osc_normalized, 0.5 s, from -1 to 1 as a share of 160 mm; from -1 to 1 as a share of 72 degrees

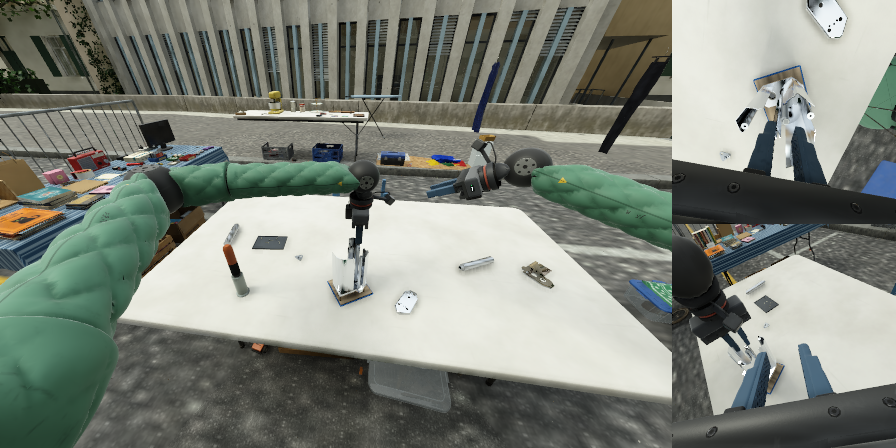R 779 -187 398, 37 78 -50, 90 -43 0, 33. L 731 19 243, 1 0 -100, -100 -3 -1, 19. Base. Camera 152 9 686, 82 12 -56, 14 -99 0

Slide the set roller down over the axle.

[0.000, 0.000, 0.000, 0.000, 0.000, 0.000, 0.40, -0.007, 0.000, 0.097, 0.000, 0.000, 0.000, 0.65, 0.000, 0.000, 0.000]
